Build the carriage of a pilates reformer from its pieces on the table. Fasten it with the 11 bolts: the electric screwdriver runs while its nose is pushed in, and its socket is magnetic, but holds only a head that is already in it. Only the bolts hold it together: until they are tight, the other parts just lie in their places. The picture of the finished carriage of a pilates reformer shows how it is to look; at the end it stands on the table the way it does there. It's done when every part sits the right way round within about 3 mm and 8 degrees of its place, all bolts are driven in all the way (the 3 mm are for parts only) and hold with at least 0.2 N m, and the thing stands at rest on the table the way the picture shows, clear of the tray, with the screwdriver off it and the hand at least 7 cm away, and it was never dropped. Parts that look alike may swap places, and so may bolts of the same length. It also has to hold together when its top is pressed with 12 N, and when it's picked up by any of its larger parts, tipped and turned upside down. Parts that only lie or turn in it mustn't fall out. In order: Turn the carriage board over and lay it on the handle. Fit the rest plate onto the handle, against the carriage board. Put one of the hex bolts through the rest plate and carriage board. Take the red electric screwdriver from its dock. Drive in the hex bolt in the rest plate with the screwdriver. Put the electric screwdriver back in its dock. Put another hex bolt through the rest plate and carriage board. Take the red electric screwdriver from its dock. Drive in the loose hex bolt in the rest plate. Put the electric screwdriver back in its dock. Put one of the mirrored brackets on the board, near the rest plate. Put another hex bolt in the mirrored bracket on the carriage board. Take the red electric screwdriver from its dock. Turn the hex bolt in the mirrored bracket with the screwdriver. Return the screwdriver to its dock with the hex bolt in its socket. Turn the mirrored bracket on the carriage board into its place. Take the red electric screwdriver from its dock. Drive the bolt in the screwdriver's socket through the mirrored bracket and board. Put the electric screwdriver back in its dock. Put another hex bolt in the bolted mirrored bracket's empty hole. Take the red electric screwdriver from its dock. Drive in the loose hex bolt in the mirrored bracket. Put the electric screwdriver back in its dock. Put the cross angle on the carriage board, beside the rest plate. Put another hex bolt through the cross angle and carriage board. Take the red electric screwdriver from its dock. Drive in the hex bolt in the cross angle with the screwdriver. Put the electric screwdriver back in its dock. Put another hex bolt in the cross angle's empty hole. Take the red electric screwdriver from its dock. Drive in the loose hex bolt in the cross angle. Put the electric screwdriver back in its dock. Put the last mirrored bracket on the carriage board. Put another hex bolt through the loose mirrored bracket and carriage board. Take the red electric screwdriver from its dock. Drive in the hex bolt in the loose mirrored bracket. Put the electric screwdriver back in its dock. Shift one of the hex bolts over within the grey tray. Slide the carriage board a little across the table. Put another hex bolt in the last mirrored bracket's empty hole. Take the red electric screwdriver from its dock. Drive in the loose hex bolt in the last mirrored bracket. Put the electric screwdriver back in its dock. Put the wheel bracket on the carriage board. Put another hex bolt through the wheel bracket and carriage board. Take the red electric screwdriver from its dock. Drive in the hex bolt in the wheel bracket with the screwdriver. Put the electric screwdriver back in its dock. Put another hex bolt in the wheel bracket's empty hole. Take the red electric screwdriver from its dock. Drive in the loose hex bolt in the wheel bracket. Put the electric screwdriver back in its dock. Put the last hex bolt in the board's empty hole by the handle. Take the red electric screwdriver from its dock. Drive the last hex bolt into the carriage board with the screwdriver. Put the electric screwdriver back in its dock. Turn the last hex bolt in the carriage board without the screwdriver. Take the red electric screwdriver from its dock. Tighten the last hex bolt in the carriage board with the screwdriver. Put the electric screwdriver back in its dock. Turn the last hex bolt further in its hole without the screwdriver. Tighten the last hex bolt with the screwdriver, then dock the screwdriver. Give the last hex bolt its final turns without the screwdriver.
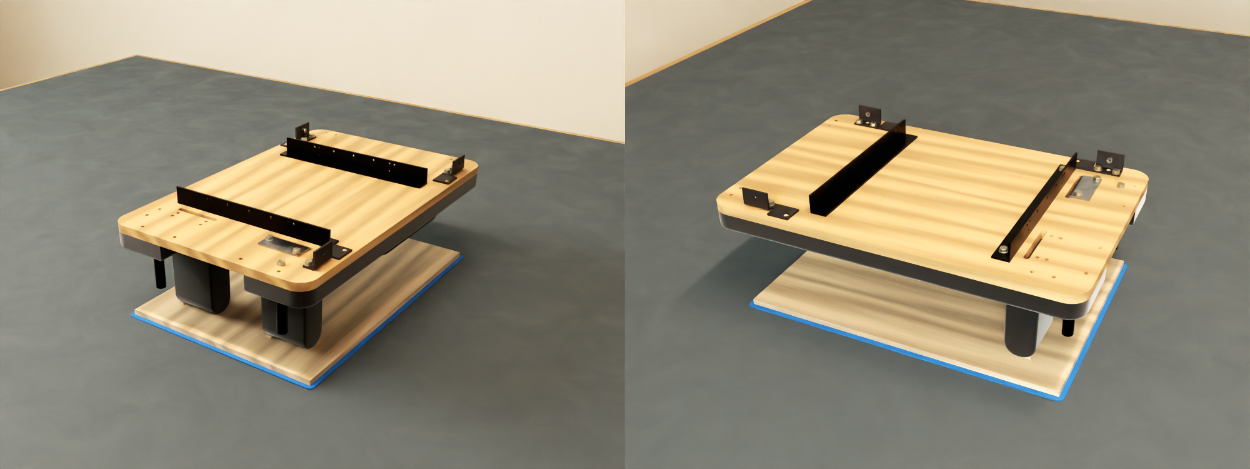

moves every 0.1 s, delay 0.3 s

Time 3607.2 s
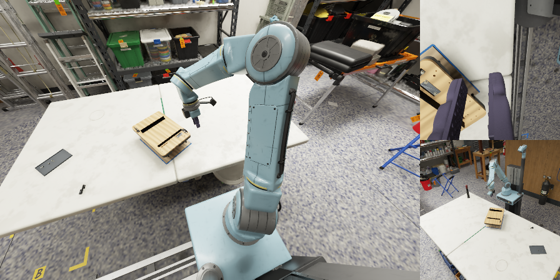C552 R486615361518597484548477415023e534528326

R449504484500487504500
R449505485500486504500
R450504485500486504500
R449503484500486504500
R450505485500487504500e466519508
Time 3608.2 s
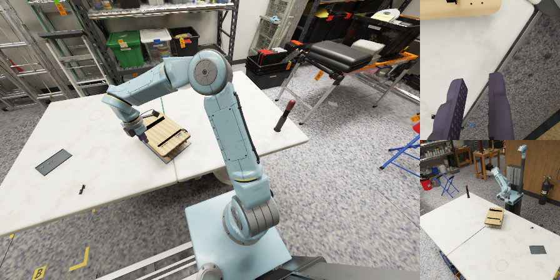C552 R429620343510599491586487451023e501544337

R450507482501486503500e459525491
R449508484501486503500
R450507484501486503500
R450507482502486503500
R451509484502487503500
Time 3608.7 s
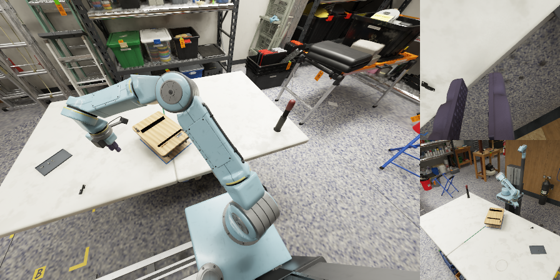C552 R401623333506600495597493476023e478556333

R453515485502487503500
R455526484501488503500
R465536487501491502500
R477546493501494501500
R487548497501496501500
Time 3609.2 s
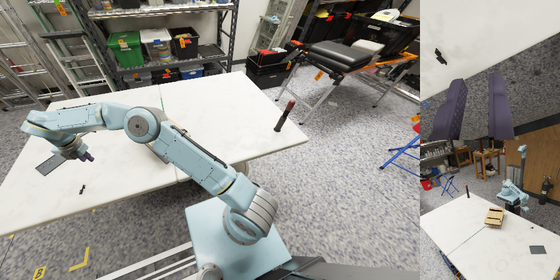C552 R374628324502600499600498501023e454573319

R493546501
R496538502e497523506
R499530501
R501519500
R500509499
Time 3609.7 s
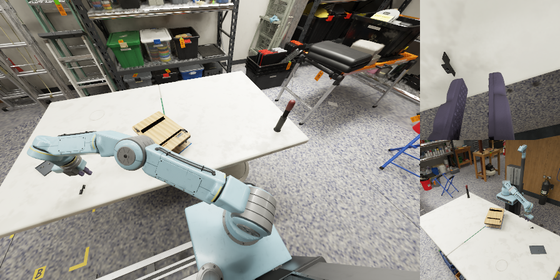C552 R362651321500600500599500512023e443593312

hold
R500500500
hold
hold
hold
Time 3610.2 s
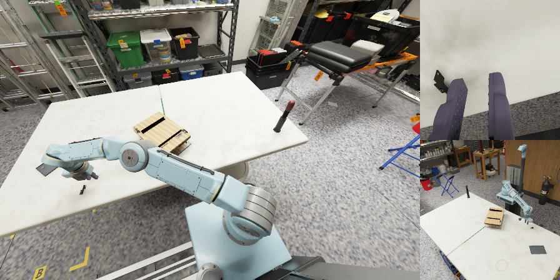C552 R362661321500600500599500512023e443599314

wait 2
B500502500
B500511498
B501525496
B501539494
B500545494
B500542494
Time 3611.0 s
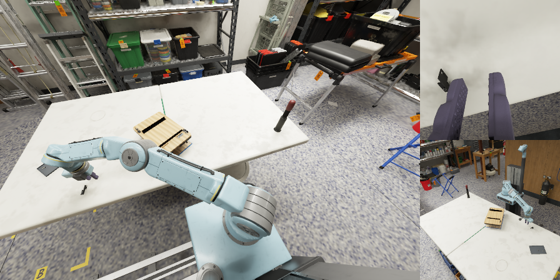C552 R362661321500600500599500512023e443599314

B501530495
B501513498
hold
hold
hold
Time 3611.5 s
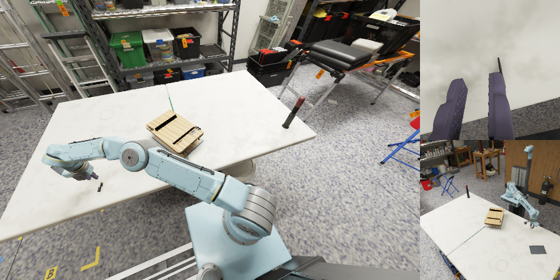C552 R362662321500600500599500512023e444599314

hold
hold
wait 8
R499501497
R498502491500499500500
R498506488500498500500
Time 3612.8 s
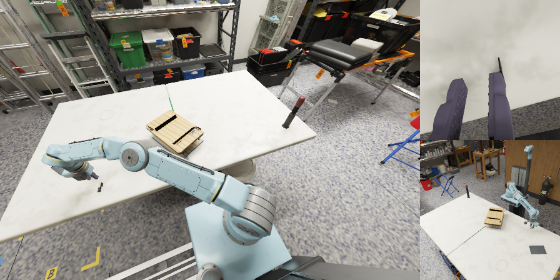C552 R362661321500600500599500512023e443599314

R498511491500498500500
R498513495
R499510499
R501507501
R500505501
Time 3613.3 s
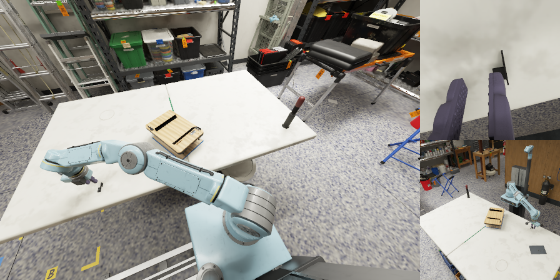C552 R361665316500600500599500514023e442600312

hold
hold
hold
R500500500
hold
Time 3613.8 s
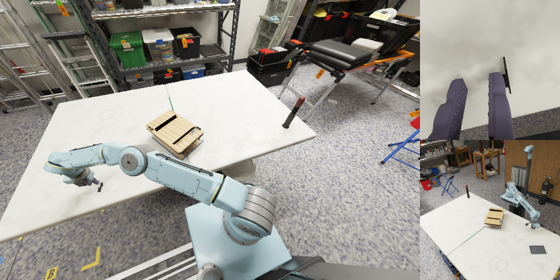C552 R361668317500600500599500514023e441603312

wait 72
R500503499
R501506499
R501507499
R500505500
R500504500
R500503501
R502502501
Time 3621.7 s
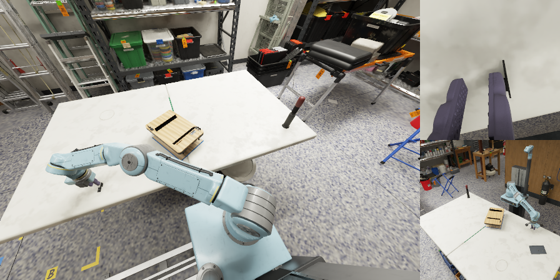C552 R361670316500600500599500514023e441603312

R503501501
R504500501
R504500501
R503500501
R503500500
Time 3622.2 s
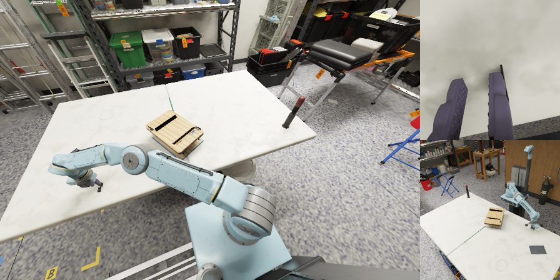C552 R362671317500600500599500514023e442603313

R503501500
R503501500
R503502500
R503501500
R504501500
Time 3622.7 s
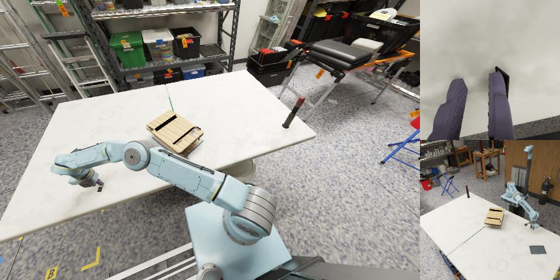C552 R364671317500600500599500514023e443601315

R505500500
R506500501
R506499501
R505499501
R503500500
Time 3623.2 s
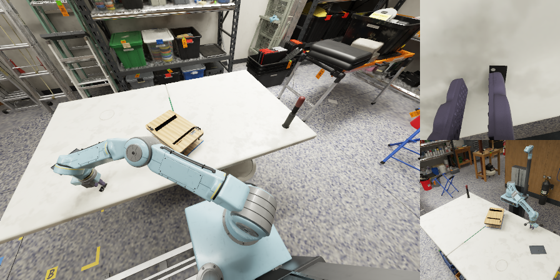C552 R366672317500600500599500514023e444599318

hold
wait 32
R501500498500502500500
R501501496500504500500
R501501495500505500500
R501501495500506500500
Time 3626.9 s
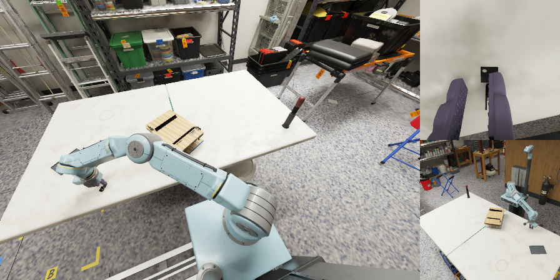C552 R368672317500600500599500514023e446597320

R501500495500506500500
R501501494500506500500
R500501494500506500500
R500501494500506500500
R500501494500506500500
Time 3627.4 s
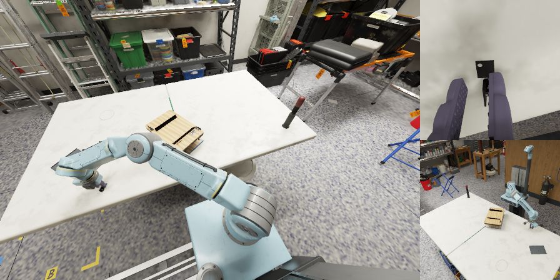C552 R369672314500600500600500504023e446596320

R501501495500505500500
R500501497500505500500
R499501498500504500500e499504501
R498502498
R498501500
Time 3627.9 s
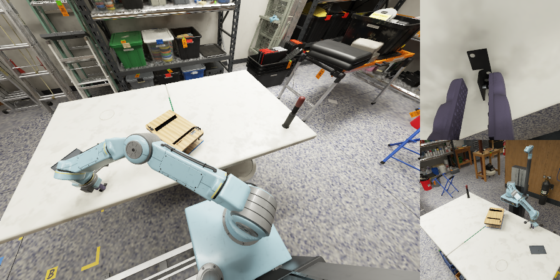C552 R369673311500600500600500494023e446596319

hold
R499500500
R500500500500500500477
R500500500
hold
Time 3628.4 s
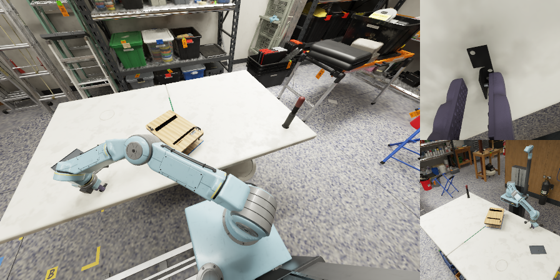C552 R368674311500600500600500490023e445597318

hold
hold
hold
hold
hold
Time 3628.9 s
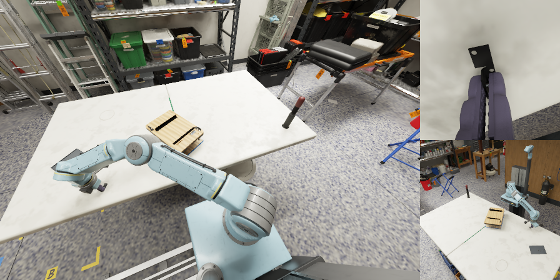C552 R368674311500600500600500490004e445597318

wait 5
R500494500
R501488499
R501487500
R501490501
R500494500
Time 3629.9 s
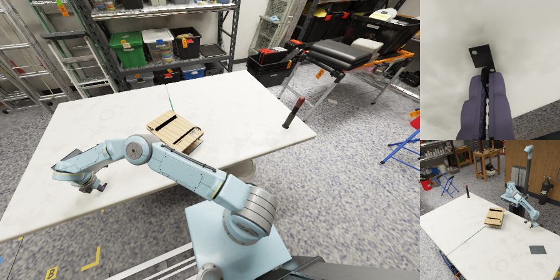C552 R368672311500600500600500490004e445597318

hold
hold
hold
hold
hold
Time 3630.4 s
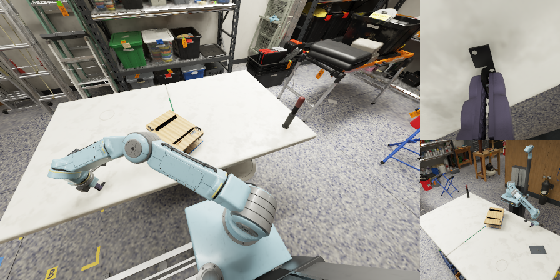C552 R368668311500600500600500490004e446594318

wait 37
R500494501
R500487501
R499477500
R499469500
R501461504500503500500
R505456509500506500500
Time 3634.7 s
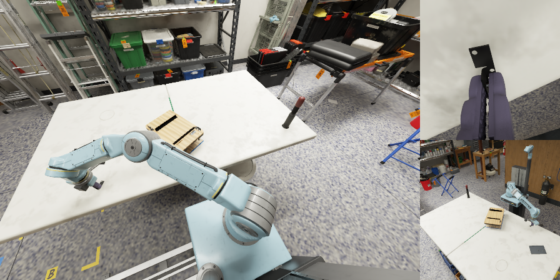C552 R368664311500600500600500490004e446592318

R512458520500510500500
R519464531500515500500e522475519
R525475540500520500500
R529487543500523500500
R529496544500524500500
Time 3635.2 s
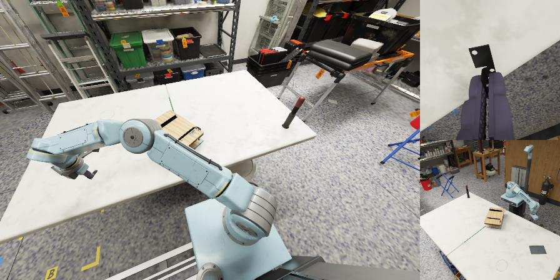C552 R372643317499600500598501478004e451579319

R528501546500524500500
R527502544500523500500
R528500543500524500500e525495523
R529500544500524500500
R528501546500523500500
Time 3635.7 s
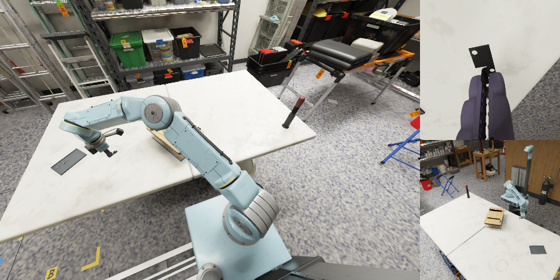C552 R387638341499600501579501439004e466570332

R527501545500523500500
R526502545500524500500
R525501544500524501500
R528499544500524501500
R531498545500524500500
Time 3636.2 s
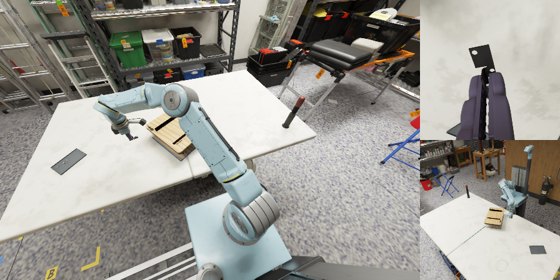C552 R403638365499600501544501410004e478567343

R531500546500524500500e519505516
R530500546500523500500
R529499546500523501500
R527499545500524501500
R527499546500524500500
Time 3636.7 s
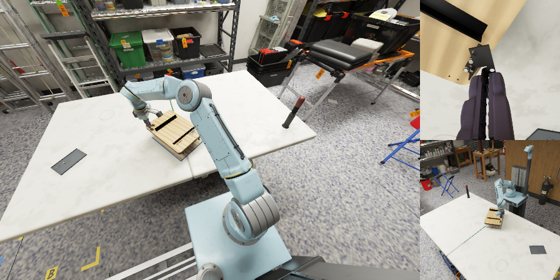C552 R419638390498600501499501400004e489568351

R526500544500523500500
R527502542500524500500
R524505538500521500500
R520508533500517501500
R513513523501512501500
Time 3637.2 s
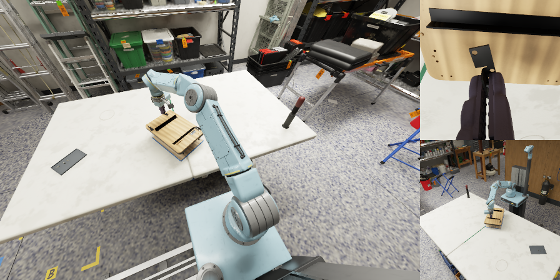C552 R434638414498600501456500410004e494575357

R506517512501506500500
R501516505
R500511502
R500506500500500500500
R500504500
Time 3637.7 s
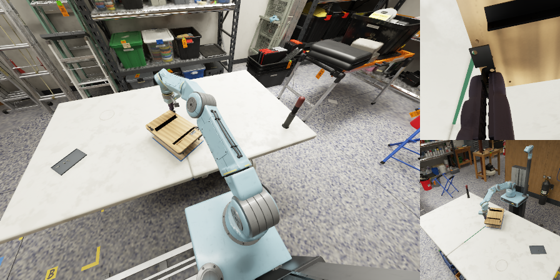C552 R442644427498600502436500423004e494586362

hold
R500501500
hold
hold
hold
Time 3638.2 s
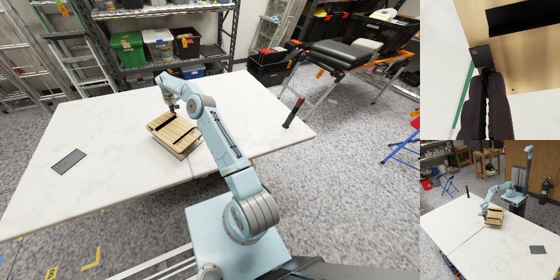C552 R442647427498600502436500423004e493588362

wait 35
R499501501
R498502501
R498503501
R499503500
R500502500
hold
hold
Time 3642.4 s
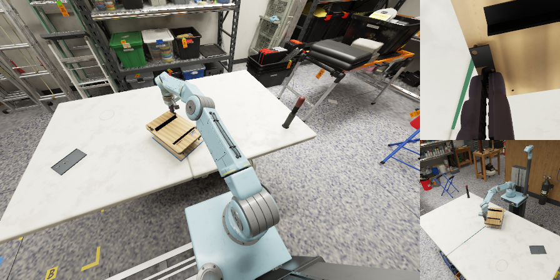C552 R442648428498600502436500423004e492590362

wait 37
R500500499
hold
hold
hold
hold
hold
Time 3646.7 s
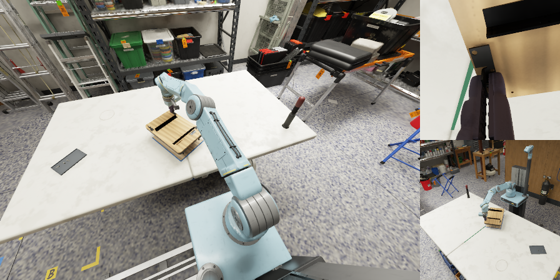C552 R442648427498600502436500423004e493589363

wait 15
R500502500
R500504500e502507501
R500505500
R500500500
hold
hold
hold
hold
